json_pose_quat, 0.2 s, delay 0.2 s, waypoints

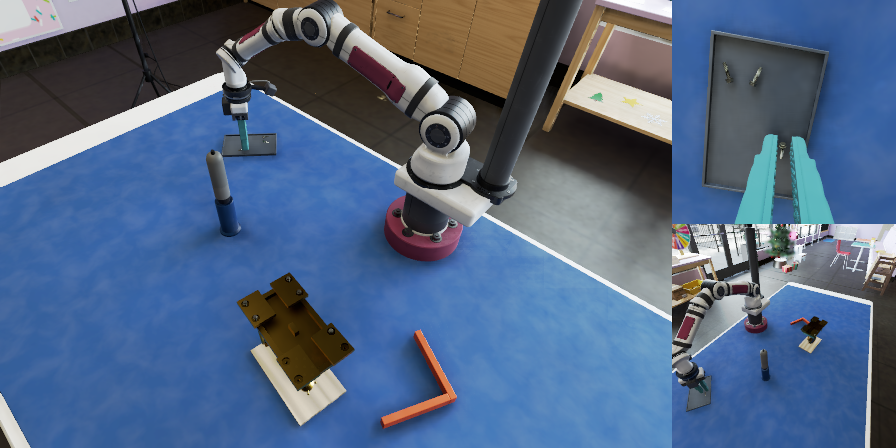R 87 -525 27, 1 -2 -100, 61 79 -1, 11. Camera 628 296 724, -51 -46 -73, -68 73 2
{"arm": {"position": [0.087, -0.525, 0.027], "rotation": [0.005, 0.322, 0.947, -0.007], "gripper": 0.011}}

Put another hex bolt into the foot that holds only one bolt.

{"arm": {"position": [0.088, -0.525, 0.020]}}
